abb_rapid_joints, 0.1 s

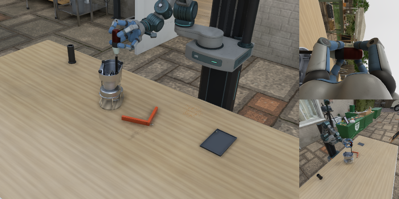R joints 84 -94 24 117 19 -49 59, 682 -140 350, 100 -4 0, -3 -70 71, 47, tips 0 -32 156, 31 0 156, 0 34 155, -33 0 156. Torso joints 573. Base. Camera 1651 741 888, -68 -49 -54, -60 80 3
MoveAbsJ [83.7,-93.6,24.3,116.9,18.9,-49.4,59.2], vmax, fine, tool0;
g_MoveTo 46.9;
Set_thumb [0.0,-31.8,156.1];
Set_index [30.8,0.0,156.2];
Set_middle [0.0,34.1,155.5];
Set_ring [-33.2,0.0,155.8];
Set_torso [573.1];
Set_base [0.0,0.0,0.0];

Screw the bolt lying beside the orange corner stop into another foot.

MoveAbsJ [83.7,-93.4,24.9,117.0,18.8,-49.8,59.3], vmax, fine, tool0;
g_MoveTo 32.1;
Set_thumb [-1.0,-7.8,145.1];
Set_index [-0.2,-11.0,139.7];
Set_middle [-6.0,6.1,142.5];
Set_ring [5.7,-10.0,132.9];
